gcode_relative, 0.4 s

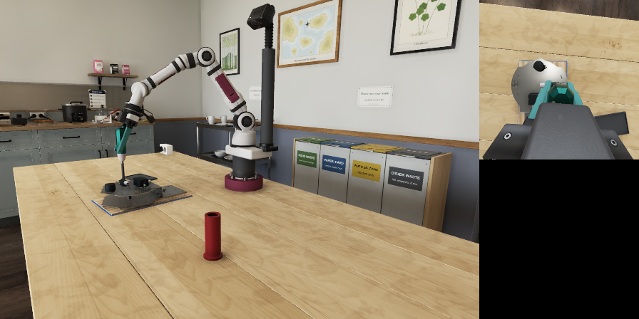R 482 -155 194, 41 0 -91, 0 -100 0, 31. Camera 809 1027 377, -60 -78 -19, -80 61 1

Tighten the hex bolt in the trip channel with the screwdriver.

G91 G1 X-0.4 Y0.2 Z7.7 A0.0 B0.0 C0.0 S0.2
